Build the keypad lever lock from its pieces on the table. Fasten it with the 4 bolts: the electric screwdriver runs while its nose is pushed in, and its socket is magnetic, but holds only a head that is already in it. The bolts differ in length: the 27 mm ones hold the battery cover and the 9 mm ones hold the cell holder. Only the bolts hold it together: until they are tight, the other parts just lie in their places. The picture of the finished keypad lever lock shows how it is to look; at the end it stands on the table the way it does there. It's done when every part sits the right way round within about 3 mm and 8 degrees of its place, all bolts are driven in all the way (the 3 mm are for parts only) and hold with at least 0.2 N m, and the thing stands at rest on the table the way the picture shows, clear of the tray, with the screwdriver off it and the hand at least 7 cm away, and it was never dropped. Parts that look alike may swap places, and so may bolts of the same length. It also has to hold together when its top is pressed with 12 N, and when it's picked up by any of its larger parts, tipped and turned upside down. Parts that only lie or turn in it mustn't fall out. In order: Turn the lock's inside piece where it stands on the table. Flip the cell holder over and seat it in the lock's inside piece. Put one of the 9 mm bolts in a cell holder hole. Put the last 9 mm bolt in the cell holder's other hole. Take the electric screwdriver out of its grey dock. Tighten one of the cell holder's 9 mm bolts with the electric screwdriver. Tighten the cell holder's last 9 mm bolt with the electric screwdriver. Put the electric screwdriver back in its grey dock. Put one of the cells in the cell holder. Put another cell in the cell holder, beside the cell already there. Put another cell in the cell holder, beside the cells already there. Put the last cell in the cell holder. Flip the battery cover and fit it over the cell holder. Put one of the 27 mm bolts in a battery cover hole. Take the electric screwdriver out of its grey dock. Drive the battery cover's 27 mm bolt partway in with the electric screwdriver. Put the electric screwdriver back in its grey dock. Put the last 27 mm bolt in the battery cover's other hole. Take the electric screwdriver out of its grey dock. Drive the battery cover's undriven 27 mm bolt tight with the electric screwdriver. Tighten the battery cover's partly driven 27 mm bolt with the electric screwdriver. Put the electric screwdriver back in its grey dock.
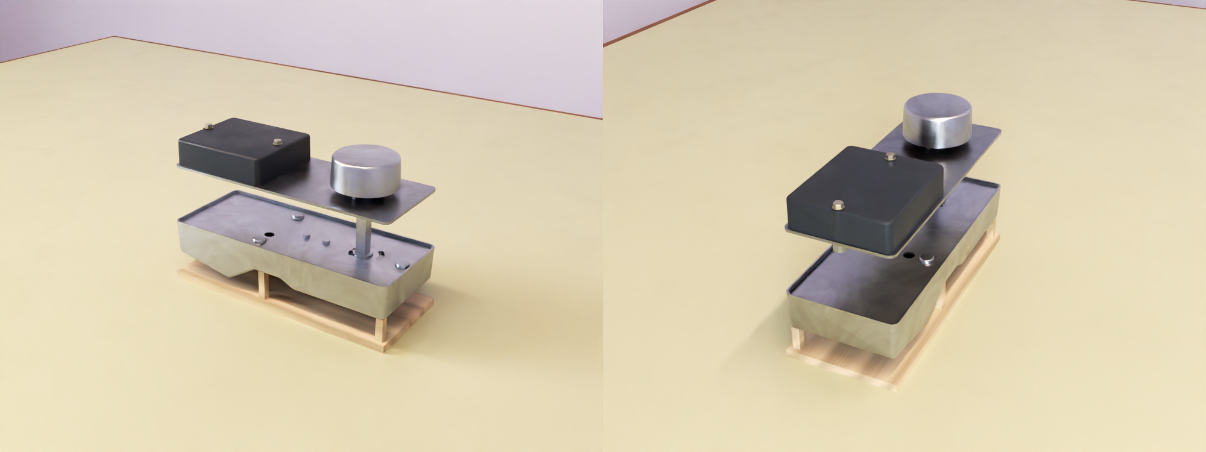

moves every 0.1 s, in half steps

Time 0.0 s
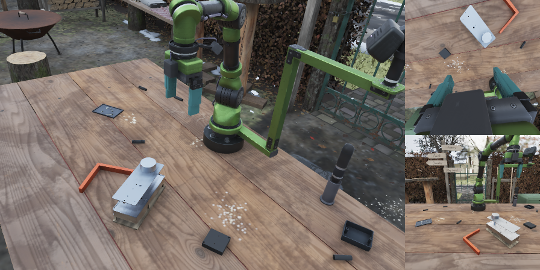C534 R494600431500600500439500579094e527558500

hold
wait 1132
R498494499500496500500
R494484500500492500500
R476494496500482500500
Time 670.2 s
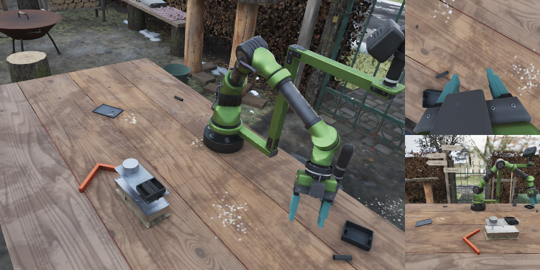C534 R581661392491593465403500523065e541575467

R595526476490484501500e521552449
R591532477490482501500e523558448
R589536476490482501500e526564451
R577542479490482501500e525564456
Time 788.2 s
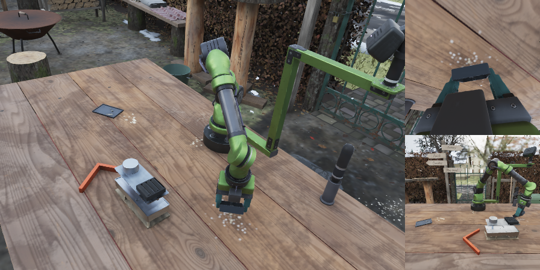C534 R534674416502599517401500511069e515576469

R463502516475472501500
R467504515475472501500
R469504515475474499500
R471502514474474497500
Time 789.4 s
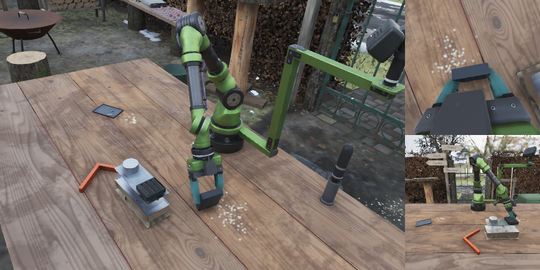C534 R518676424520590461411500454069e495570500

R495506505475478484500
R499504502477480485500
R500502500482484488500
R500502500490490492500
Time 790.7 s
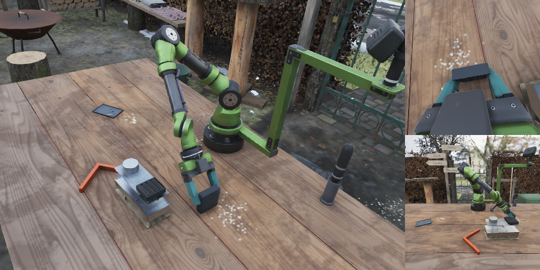C534 R518677424538578450420500440069e476584511

hold
R500502500
R500502500
R500502500
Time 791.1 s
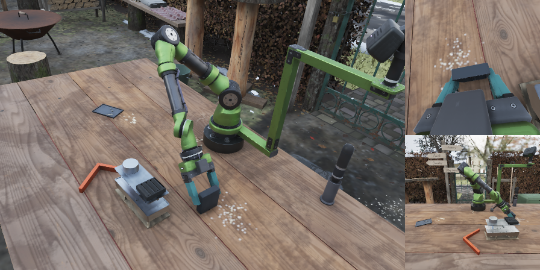C534 R518678424538578450420500440069e476585510

R500502500
hold
R500504500
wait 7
R500504500500500500521
hold
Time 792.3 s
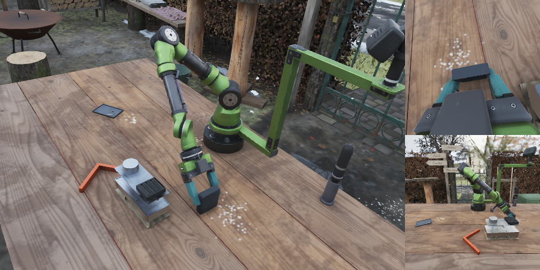C534 R518678424538578450420500440069e475585511

hold
hold
hold
R500498500
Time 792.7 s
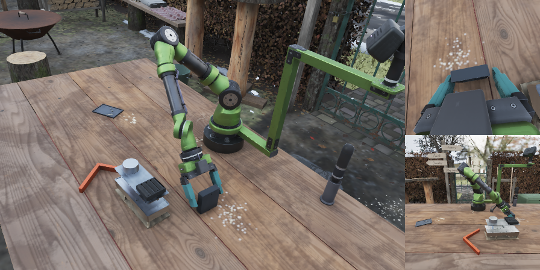C534 R518678424538578450420500440090e475585510

hold
hold
hold
hold
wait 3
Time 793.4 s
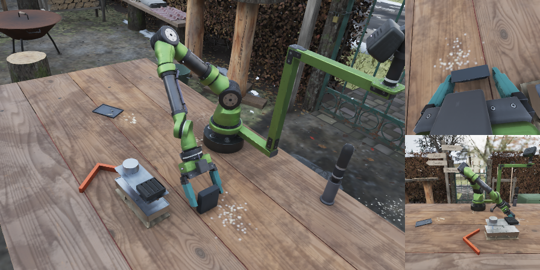C534 R518678424538578450420500440090e476585510

R500502500503500503500
R500504500513500509500
R500506500521500515500
R500506500526500520500
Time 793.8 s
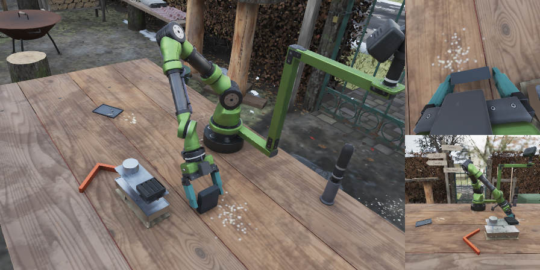C534 R518679424531586459420501440090e481580505

R501506502529500523500
R499504502529500523500
R498504501529500523500
R498504501531500523500
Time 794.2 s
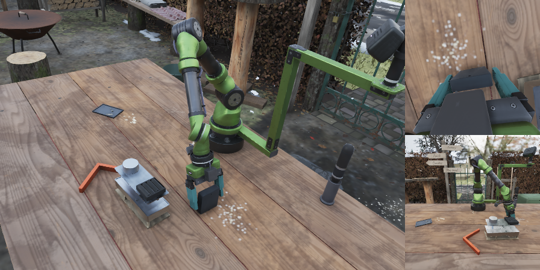C534 R518680425516597480420500440090e495572493

R498504501531500523500
R498504501530500525500
R499502502530500525500
R499502502531500523500
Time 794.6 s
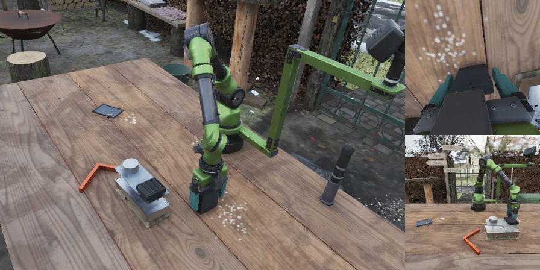C534 R517681425498600503420500440090e504572482

R499502502531500523500
R501502502529500523500
R501500502529500523500
R499500502531500523500
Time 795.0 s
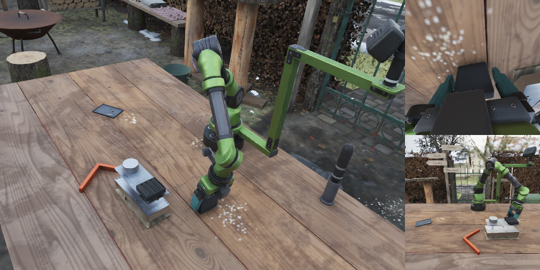C534 R517681425483596523420500440090e510577471

R498498501531500523500
R500498500532500525500
R501498502530500525500
R501498502529500523500
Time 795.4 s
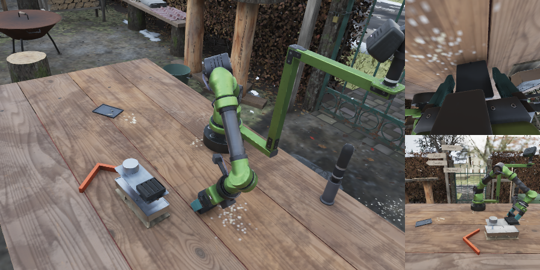C534 R517680426465582546420500440090e518585459

R498496501531500523500
R500496500531500523500
R502496499529500523500
R500496500529500523500
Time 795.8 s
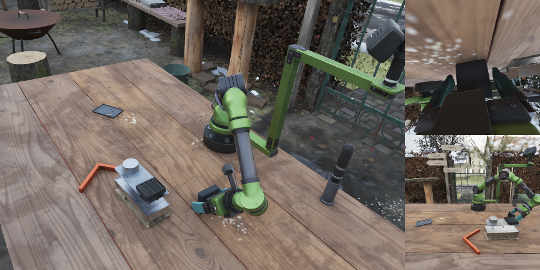C534 R517680426453562563420500440090e528595450

R500494500531500523500
R502494499532500525500
R501494498529500523500
R501494498524500518500
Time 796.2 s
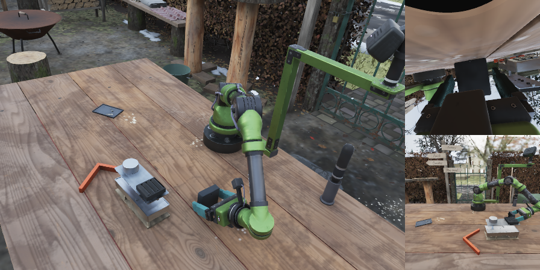C534 R517678425444538574420500440090e540608444

R501496498518500512500
R502498499510498506500
hold
hold
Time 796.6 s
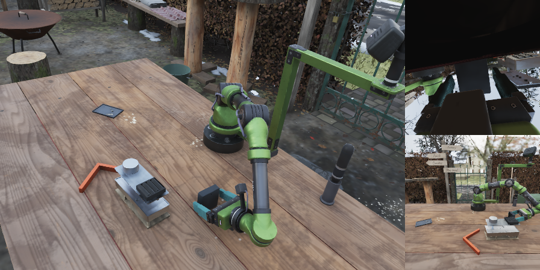C534 R518678425442531576421500439090e545613443

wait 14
R500500500500500500460
R500500500500500500460
R500500500500500500460
hold
R500500500500500500460
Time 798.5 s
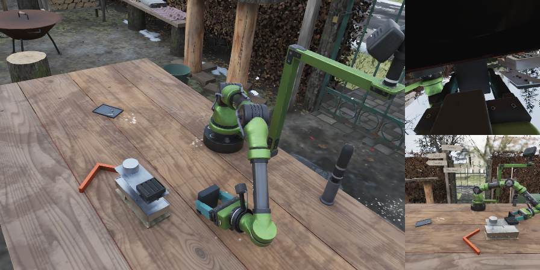C534 R518678425442531576421500439069e545613443

R500500500500500500490
R500500500500500500490
R500500500500500500490
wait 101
R500498500
R500484500498500501500
R498464499495500497500
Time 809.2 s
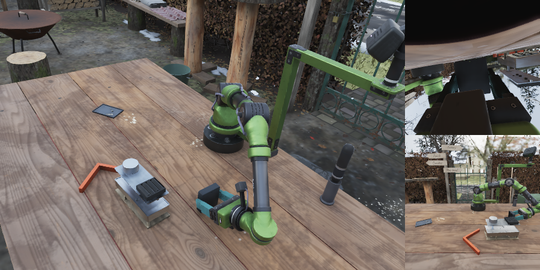C534 R517675425442532575421500439069e545612443

R493442498487500491500
R487430499479500485500e461412533
R481430497476500480500
R472436497473500478500
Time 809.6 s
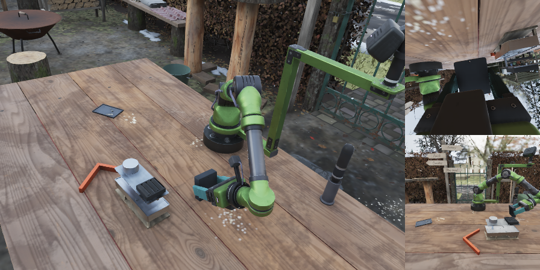C534 R514661424447550569421500439069e538595450

R467446494471498479500
R463454494471498479500
R461462494473500478500
R459466495473500478500
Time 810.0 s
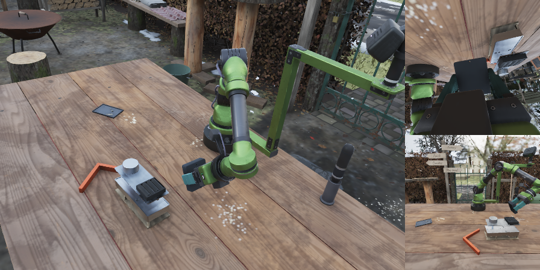C534 R506651423457571555421500438069e528580461

R459472493471498479500
R459476493471498477500
R457480493471498477500
R456484491473498478500
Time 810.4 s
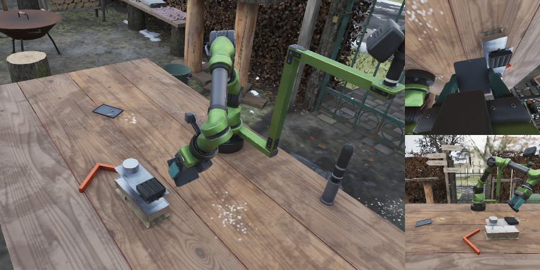C534 R496646422470588537422500437069e520572472

R458488491473498478500
R457492493473498476500
R459494493471498477500
R461498492471500477500
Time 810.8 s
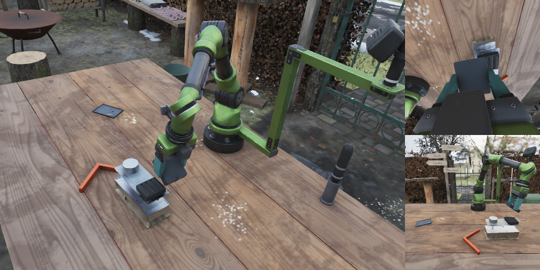C534 R487645420486598517423500436069e514568481

R462502492473498476500
R462504492473498476500
R464510491473498478500
R467516492473500478500
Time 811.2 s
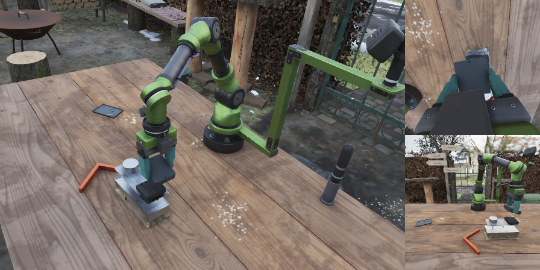C534 R479646418503600497424500435069e508567488

R473524493473500476500
R478530494473498476500e455512525
R486530494476498482500
R493526496484500488500
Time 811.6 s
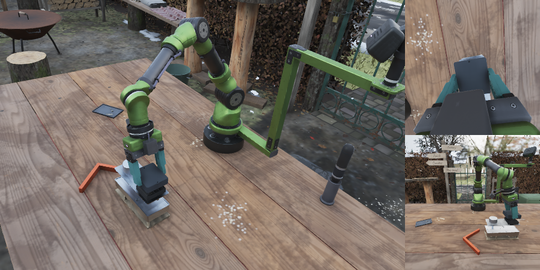C534 R475652416518596480424500435069e499570492

R499516498492500494500
hold
hold
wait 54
R500502500
